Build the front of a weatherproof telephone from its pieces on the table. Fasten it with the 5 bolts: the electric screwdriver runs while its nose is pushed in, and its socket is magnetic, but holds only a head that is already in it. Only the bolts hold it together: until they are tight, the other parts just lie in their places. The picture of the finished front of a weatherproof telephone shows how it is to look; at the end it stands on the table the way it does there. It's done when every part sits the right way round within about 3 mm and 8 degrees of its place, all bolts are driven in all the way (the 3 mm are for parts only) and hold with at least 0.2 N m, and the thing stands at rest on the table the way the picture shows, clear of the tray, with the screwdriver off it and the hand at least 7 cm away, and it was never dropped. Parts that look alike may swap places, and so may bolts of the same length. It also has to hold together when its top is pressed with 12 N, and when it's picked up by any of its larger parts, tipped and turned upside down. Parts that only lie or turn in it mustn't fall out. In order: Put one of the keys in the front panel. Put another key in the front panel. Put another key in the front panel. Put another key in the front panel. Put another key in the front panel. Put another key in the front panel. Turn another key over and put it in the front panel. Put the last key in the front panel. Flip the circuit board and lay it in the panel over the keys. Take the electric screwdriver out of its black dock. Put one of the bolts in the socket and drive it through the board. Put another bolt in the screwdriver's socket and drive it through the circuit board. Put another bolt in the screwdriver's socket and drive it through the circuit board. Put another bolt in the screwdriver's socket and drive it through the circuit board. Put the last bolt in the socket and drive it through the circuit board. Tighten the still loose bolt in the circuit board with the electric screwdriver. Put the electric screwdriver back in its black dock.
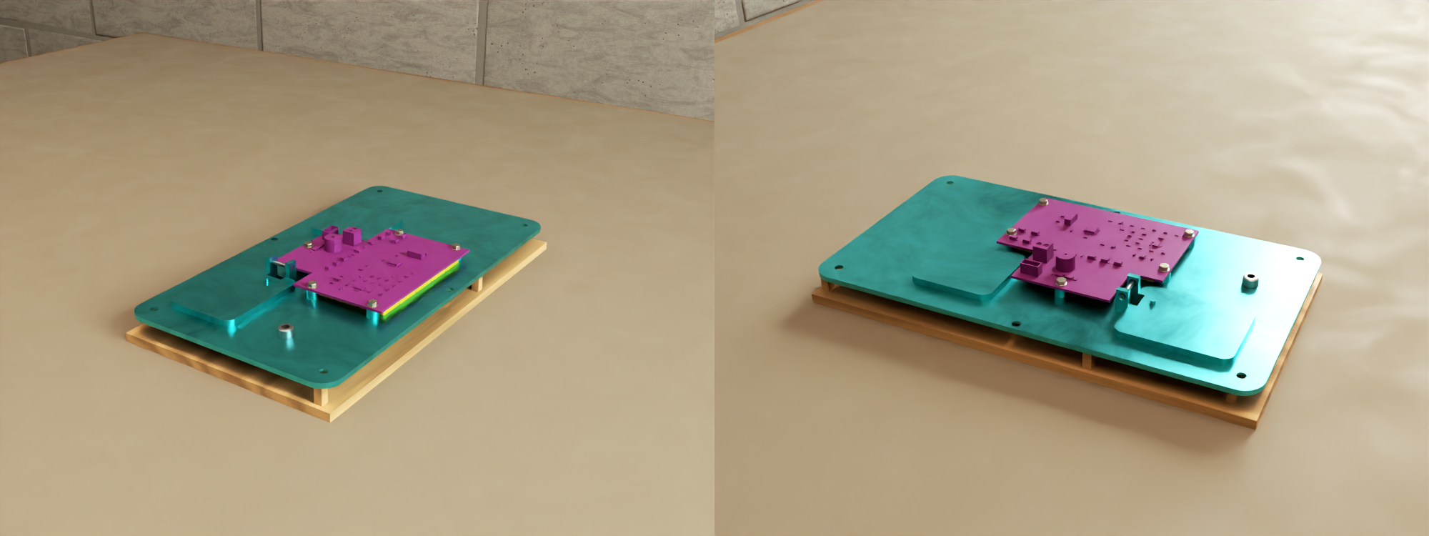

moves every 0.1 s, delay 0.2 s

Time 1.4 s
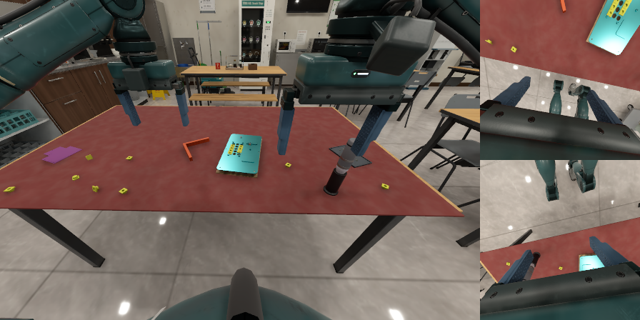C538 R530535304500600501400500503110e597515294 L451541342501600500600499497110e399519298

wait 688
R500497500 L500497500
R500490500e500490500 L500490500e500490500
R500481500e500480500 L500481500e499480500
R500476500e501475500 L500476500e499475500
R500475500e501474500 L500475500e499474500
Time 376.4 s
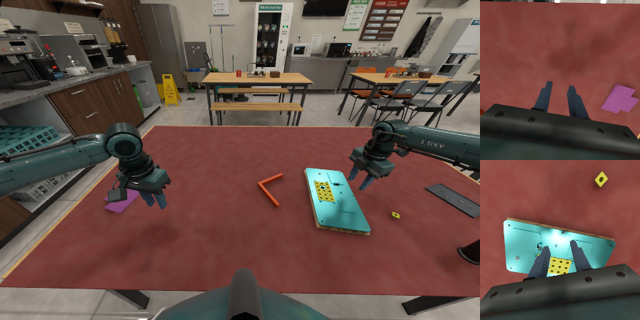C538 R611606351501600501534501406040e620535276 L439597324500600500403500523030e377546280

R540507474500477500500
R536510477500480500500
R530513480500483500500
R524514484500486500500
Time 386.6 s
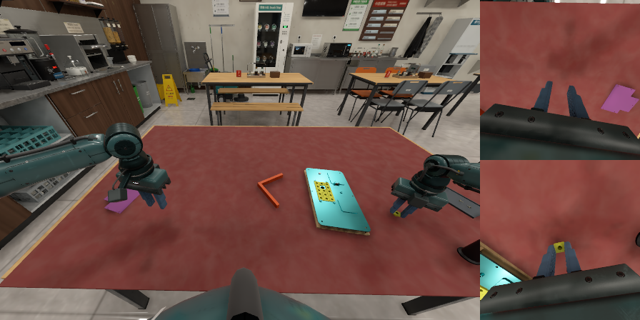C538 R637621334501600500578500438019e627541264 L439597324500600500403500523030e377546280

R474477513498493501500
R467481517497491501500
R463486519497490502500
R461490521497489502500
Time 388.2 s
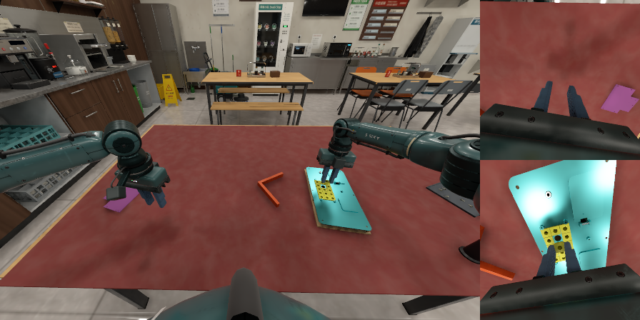C538 R584613363497599484598500482019e597541299 L439596324500600500403500523030e377544280

R501501500
hold
hold
hold
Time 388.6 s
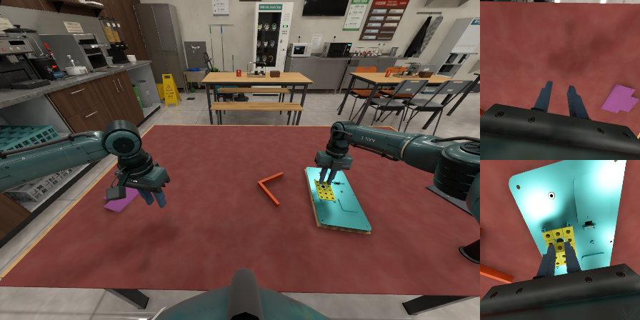C538 R584615363497599485599500483019e596542300 L439596324500600500403500523030e377544280

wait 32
R500501500
hold
R501503501
R501504501
R501505501
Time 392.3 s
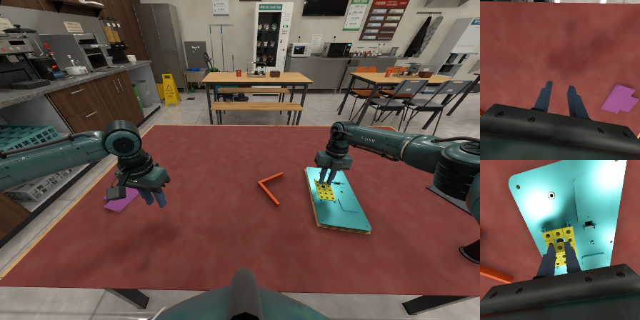C538 R584616363497599485599500483019e596542300 L439596324500600500403500523030e377544280

R501504501
R500503500
R500503500501500500500
R500503500504500499500
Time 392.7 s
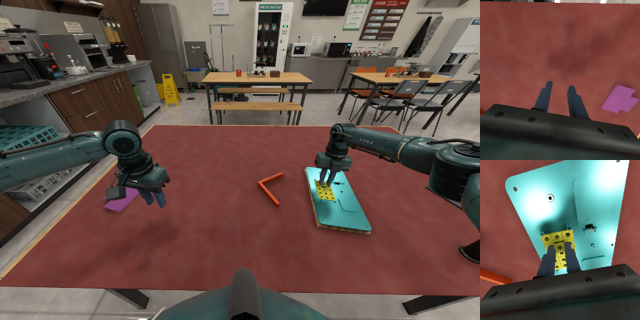C538 R584617363497599485599500483019e595543300 L439596324500600500403500523030e377544280

R500502500506500499500
R501502500507500499500
R500503500508500499500
R500502500507500499500
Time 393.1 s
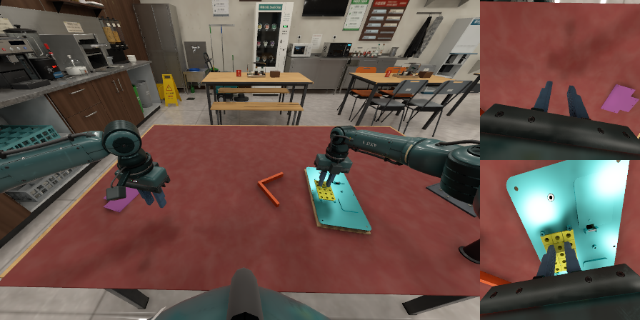C538 R584618363498600491599500483019e598543298 L439596324500600500403500523030e377544280

R500502500504500500500
R500502500502500500500
hold
hold
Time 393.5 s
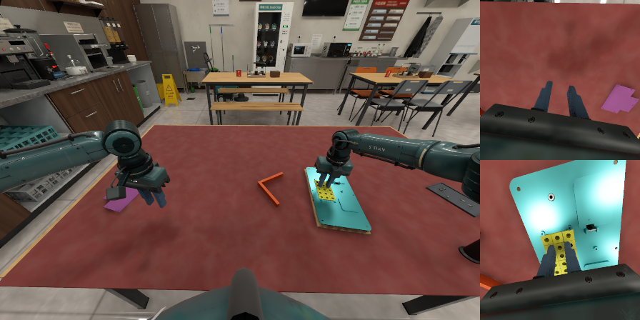C538 R584619363500600500599501484019e604541294 L439596324500600500403500523030e377544280

hold
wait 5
R500501500500500500515
R500501500500500500505
hold
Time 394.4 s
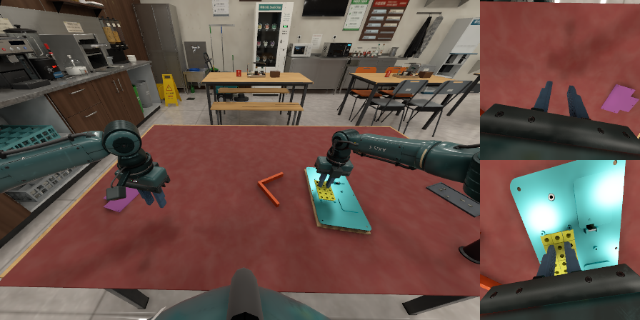C538 R584619363500600500599500484020e604541294 L439596324500600500403500523030e377544280

hold
hold
hold
R500500500
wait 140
L499500500500500500540
R500498500 L496501502500498500540
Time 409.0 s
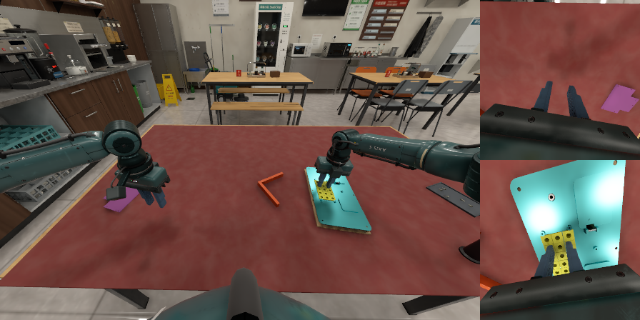C538 R584619363500600500599500484024e604541294 L439596324500600500403500523030e377544280

R500496500 L492501504500495500540
R500494500 L486503507501490501540
R500492500 L480504510501486501537
R499489498 L473505514501482501500
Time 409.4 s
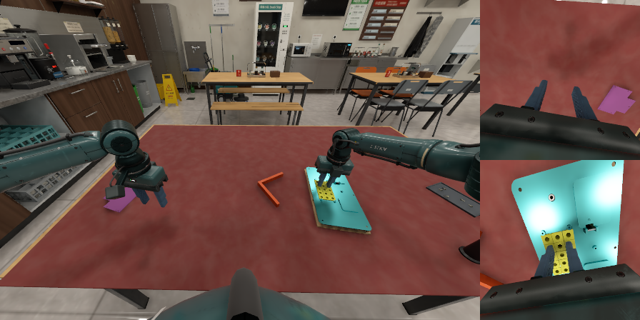C538 R584618363500600500599500484024e604541294 L436596325500600500402500517053e377544279

R497486496 L466506518501478501500
R495484492 L462507519502475501500
R493484487 L460507519502474502500
R492484481 L460507519502474502500
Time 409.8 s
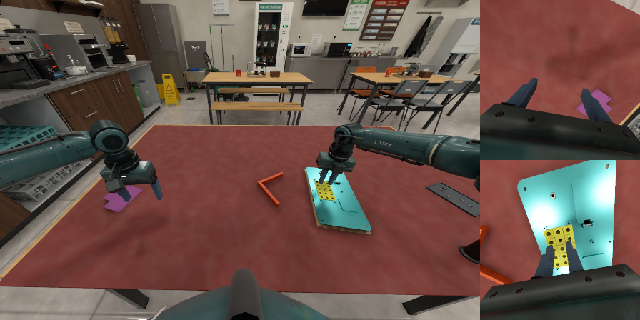C538 R583612361500600501599501484024e606537292 L421599333498600502402498482086e374544274

R489486476 L459507520502474502500
R487488472 L459506520502474502500e500498500
R485489470499500500500 L460506520502474502500
R485491469 L461507520502474502500
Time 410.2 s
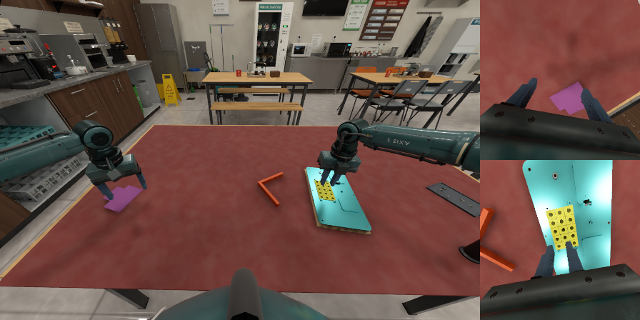C538 R579606353500600501599501484024e611534288 L405602341495600502414497449086e373545272

R486493469 L462509520502474501500
R486492470 L462508519502475501500
R486490470499500499500e507492489 L463507518502476502500
R486489471 L468508516501479502500
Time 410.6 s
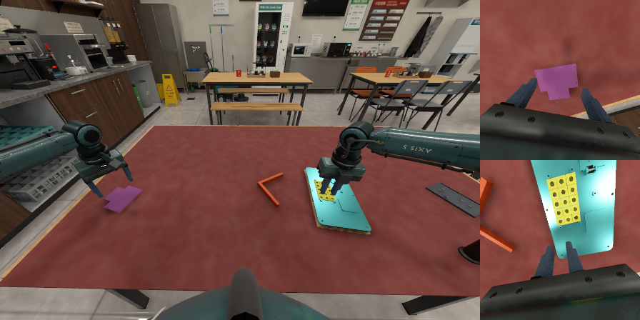C538 R572603339500600501599500484024e616532281 L387606350492600502442497419086e374546275

R487489471 L474511514501483502500
R489491475 L482511511501488501500
R491494480 L488510507501492501500
R493496486 L494508504501496501500
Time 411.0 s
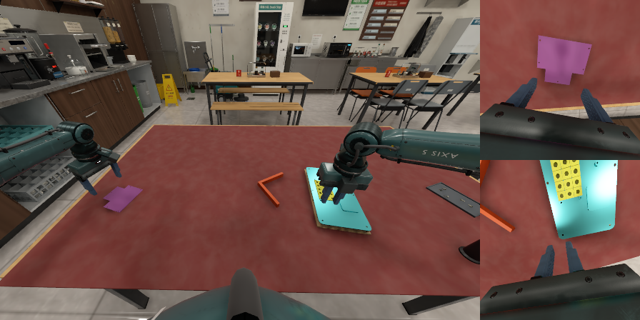C538 R566597326501600501599499484024e619528276 L373610357490599500469497405086e378548280

R495497491 L499506502
R497498495 L500503500
L500501500
Le500496500
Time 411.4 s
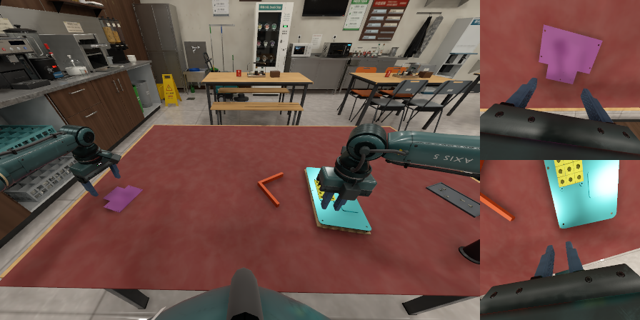C538 R563596321501600500599500484024e621528274 L371613358489599501474498404086e380549283

hold
hold
hold
hold
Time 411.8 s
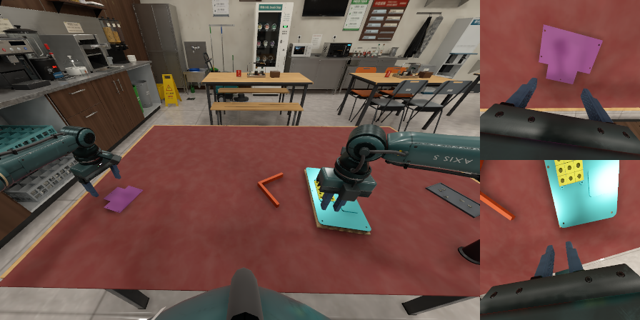C538 R563596321500600500599500484024e621528274 L371613358489599501474498404086e380549283

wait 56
L500501500
L501503499
L502506499
L503511499
L504516500
